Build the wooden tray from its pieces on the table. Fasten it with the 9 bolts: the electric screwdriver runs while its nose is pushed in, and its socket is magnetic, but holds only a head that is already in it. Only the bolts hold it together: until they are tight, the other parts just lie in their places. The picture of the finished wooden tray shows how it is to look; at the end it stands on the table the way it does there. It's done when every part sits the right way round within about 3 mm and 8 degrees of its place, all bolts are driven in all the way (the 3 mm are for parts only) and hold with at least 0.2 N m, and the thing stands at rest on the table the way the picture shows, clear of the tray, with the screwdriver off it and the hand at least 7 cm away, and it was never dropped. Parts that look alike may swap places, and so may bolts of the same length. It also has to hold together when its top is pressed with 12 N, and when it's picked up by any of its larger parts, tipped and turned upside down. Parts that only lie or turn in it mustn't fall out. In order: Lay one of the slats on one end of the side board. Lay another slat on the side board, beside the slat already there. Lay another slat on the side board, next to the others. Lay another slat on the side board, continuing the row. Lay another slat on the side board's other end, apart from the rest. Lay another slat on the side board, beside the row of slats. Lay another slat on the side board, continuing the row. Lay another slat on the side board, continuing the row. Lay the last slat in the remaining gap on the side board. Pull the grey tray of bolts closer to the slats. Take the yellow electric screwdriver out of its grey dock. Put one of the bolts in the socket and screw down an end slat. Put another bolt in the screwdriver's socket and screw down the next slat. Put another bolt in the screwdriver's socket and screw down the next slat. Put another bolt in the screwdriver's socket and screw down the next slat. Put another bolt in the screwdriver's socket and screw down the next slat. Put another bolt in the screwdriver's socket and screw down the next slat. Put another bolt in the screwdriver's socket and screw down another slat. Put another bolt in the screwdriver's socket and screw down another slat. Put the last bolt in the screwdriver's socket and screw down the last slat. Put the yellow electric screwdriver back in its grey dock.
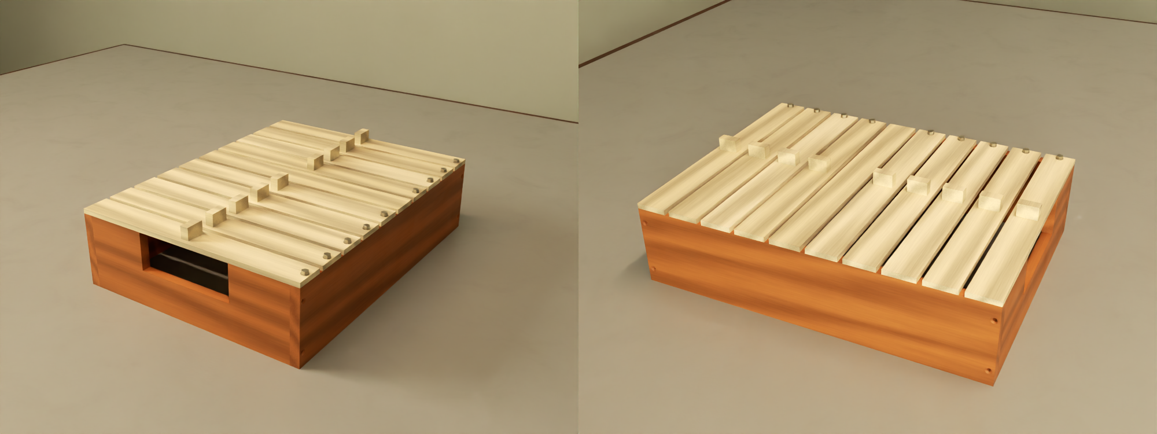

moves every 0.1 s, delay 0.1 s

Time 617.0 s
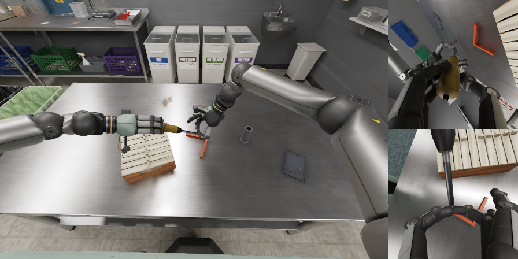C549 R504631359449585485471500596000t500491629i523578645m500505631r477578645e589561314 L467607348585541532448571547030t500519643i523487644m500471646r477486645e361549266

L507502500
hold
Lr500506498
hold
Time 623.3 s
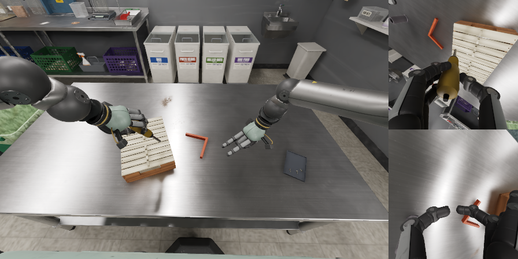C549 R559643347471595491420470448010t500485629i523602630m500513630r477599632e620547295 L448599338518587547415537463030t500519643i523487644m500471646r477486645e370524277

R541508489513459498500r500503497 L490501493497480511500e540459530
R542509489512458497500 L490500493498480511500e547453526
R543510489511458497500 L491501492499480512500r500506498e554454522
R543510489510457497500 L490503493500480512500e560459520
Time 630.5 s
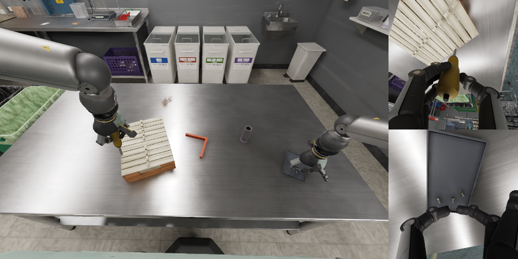C549 R624665332499600500597501474010t500485629i523602629m500513630r477602629e637551272 L423607340475594522454509411030t500519644i523487644m500471646r477486645e389503286

L471495514492500485500
L475496511493500487500
L487497505497500493500
hold
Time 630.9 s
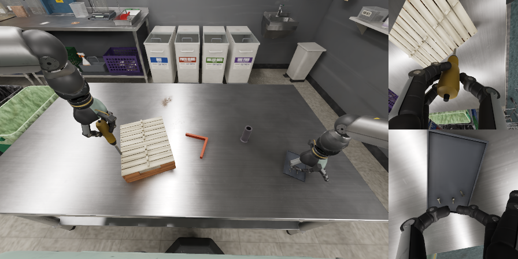C549 R624665332500600500597500474010t500485629i523602629m500513630r477602629e637551271 L414606344493599512456508411030t500519644i523487644m500471646r477486645e377512278

hold
L500497499
L499498499
hold
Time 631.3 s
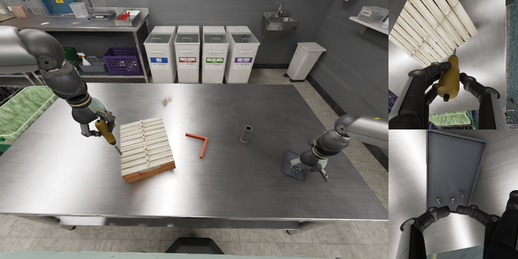C549 R624665332499600500597501474010t500485629i523602629m500513630r477602629e637551272 L413606344493599512456508411030t500519644i523487644m500471646r477486645e376512278

hold
hold
hold
hold
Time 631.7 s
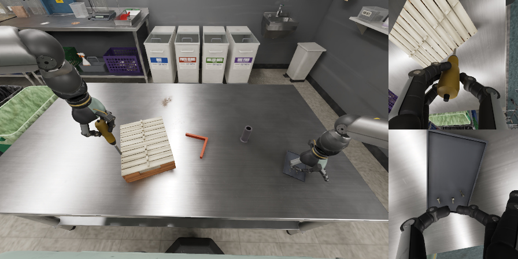C549 R624665332499600500597501474010t500485629i523602629m500513630r477602629e637551272 L413606344493599513456508411030t500519644i523487644m500471646r477486645e377512278

hold
Lr500507497
hold
Li500506497
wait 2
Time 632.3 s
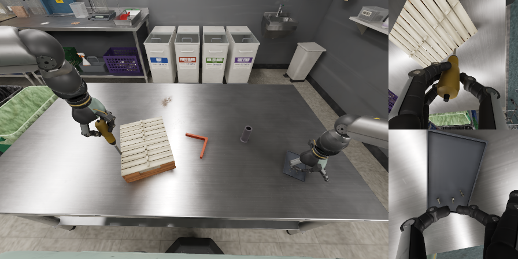C549 R624665332499600500597501474010t500485629i523602629m500513630r477602629e637551272 L413606344493599512456508411030t500519644i523487644m500471646r477486645e377512278

Li500506498
L500501499
L500504499
L500505499
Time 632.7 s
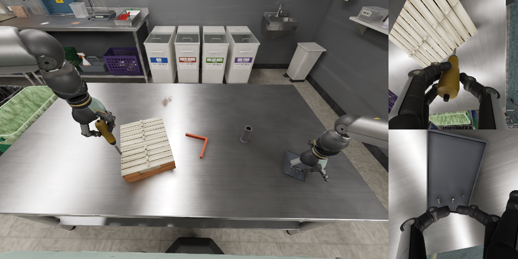C549 R624665332499600500597501474010t500485629i523602629m500513630r477602629e637551272 L413607344492599513456508411030t500519644i523487644m500471646r477486645e377513279

L500505498
hold
L499504499
hold
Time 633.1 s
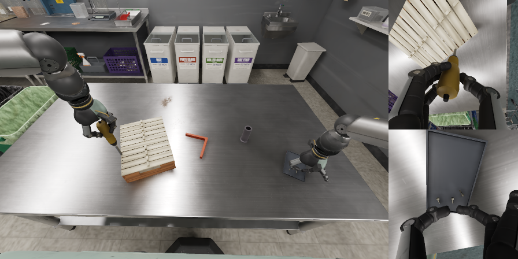C549 R624665332499600500597501474010t500485629i523602629m500513630r477602629e637551272 L414608344492599513456508411030t500519644i523487644m500471646r477486645e376513280

hold
hold
L498504499
hold
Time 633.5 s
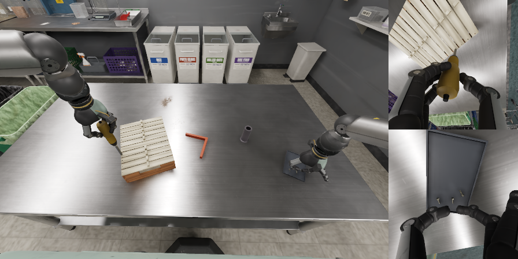C549 R624665332499600500597501474010t500485629i523602629m500513630r477602629e637551272 L414608345492599513456508411030t500519644i523487644m500471646r477486645e377513280

L499503498
L499503498
hold
hold
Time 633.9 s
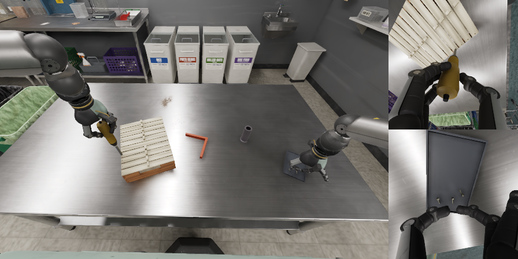C549 R624665332499600500597501474010t500485629i523602629m500513630r477602629e637551272 L414608345492599513456508411030t500519644i523487644m500471646r477486645e377513280

hold
hold
hold
L498504498t500474487
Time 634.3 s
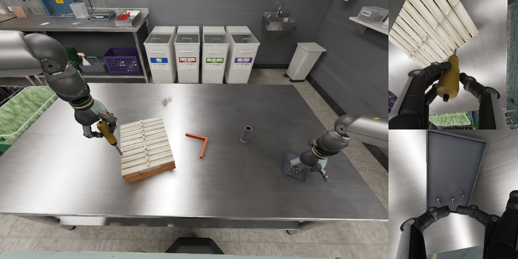C549 R624665332499600500597501474010t500485629i523602629m500513630r477602629e637551272 L414608345492599513456508411030t500519644i523487644m500471646r477486645e377513280

hold
hold
hold
hold
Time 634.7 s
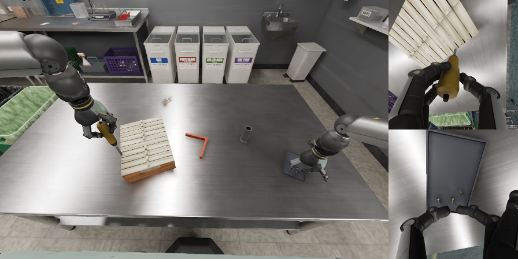C549 R624665332499600500597501474010t500485629i523602629m500513630r477602629e637551272 L414608344493599513456508411030t500519644i523487644m500471646r477486645e376513280

hold
L499503498
hold
Le499506503
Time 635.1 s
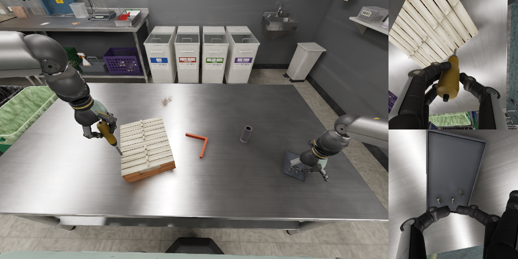C549 R624665332499600500597501474010t500485629i523602629m500513630r477602629e637551272 L414608344493599513456508411030t500519644i523487644m500471646r477486645e376513280

L499504499
Li500505498e498508504
hold
hold
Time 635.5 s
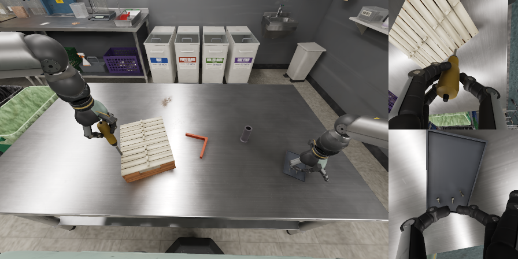C549 R624665332499600500597501474010t500485629i523602629m500513630r477602629e637551272 L414609345493599513456508411030t500519643i523487644m500471646r477486645e375516280

hold
hold
Lt500474488
L498504498
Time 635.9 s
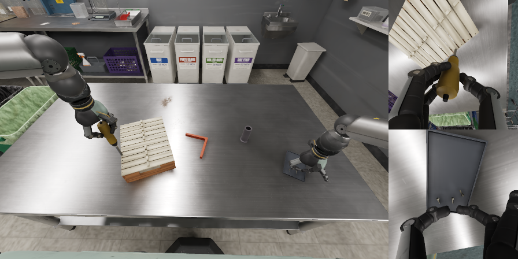C549 R624665332499600500597501474010t500485629i523602629m500513630r477602629e637551272 L414609345492599513456508411030t500519643i523487644m500471646r477486645e375516280

hold
hold
hold
hold
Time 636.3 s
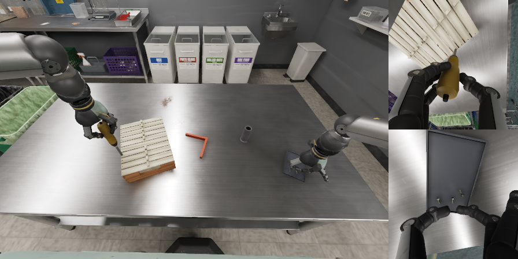C549 R624665332499600500597501474010t500485629i523602629m500513630r477602629e637551272 L414609345492599513456508411030t500519643i523487644m500471646r477486645e375516280

hold
hold
hold
hold
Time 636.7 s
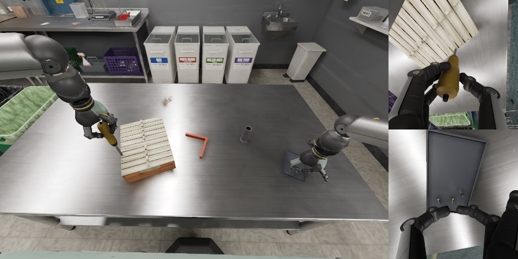C549 R624665332499600500597501474010t500485629i523602629m500513630r477602629e637551272 L414609344492599513456508410030t500519643i523487644m500471646r477486645e375516280

hold
hold
Li500505499
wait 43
R499500499
R499503498
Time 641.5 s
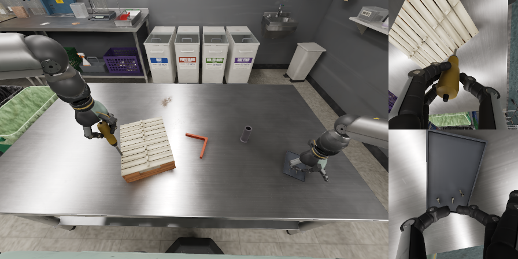C549 R624665332499600500597501474010t500485629i523602629m500513630r477602629e637551272 L414609344492599513456508411030t500519643i523487644m500471646r477486645e375516280

R499507498
R499511498
R499512499 L499504499
R499509499
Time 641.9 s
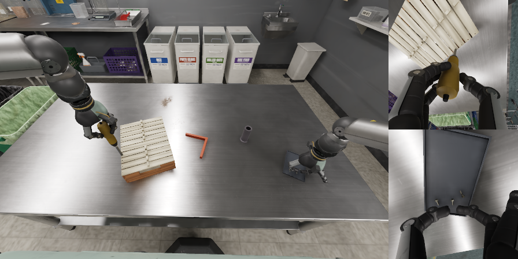C549 R624669332499600500597501474010t500485629i523602629m500513630r477602629e636553273 L414609345492599513456508411030t500519643i523487644m500471646r477486645e375516280

R499505498
R499502499 L498503498
R499501499t500503500m500497500
Rt500505500m500495500
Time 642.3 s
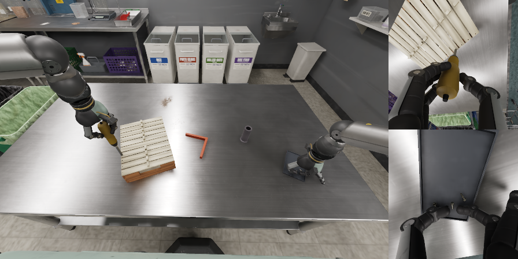C549 R624672332499600500597501474010t500485629i523602629m500513630r477602629e636554274 L414609345492599513456508411030t500519643i523487644m500471646r477486645e375516280

hold
Rt500504500m500495500
Rt500504500m500495500
hold
